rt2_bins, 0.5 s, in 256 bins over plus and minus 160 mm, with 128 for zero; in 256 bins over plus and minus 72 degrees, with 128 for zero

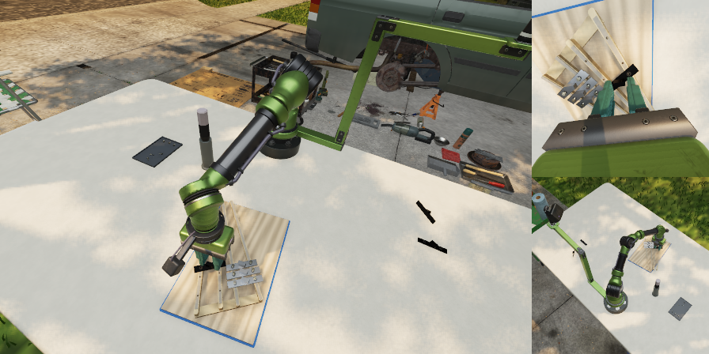R 532 82 42, 0 -1 -100, 19 -98 1, 26. Camera 721 275 562, -66 -29 -69, -47 88 8

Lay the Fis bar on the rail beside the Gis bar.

0 127 130 143 128 128 129 185
